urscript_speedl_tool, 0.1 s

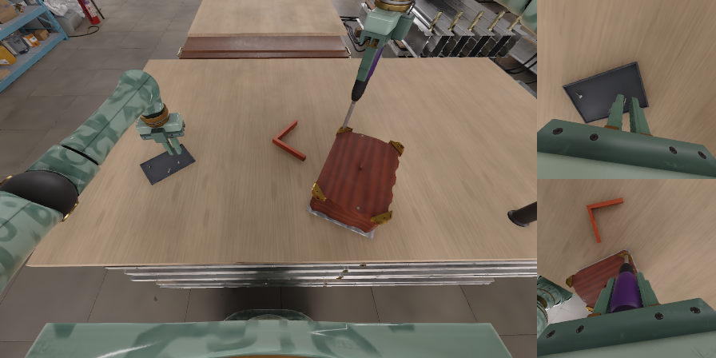R 227 263 478, 0 100 0, 61 0 79, 34. L -294 492 440, 0 100 0, 99 0 14, 12. Base. Head 0 56. Camera 537, 0 83 56, 100 0 0

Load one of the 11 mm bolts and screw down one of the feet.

speedl(in_tool([0.000, 0.001, 0.014, 0.00, 0.00, 0.00]), a=5) # right
rq_move(198) # right
speedl(in_tool([0.000, 0.000, 0.000, 0.00, 0.00, 0.00]), a=5) # left
rq_move(227) # left
set_base([0.000, 0.000, 0.00])
set_head([0.00, 0.00])
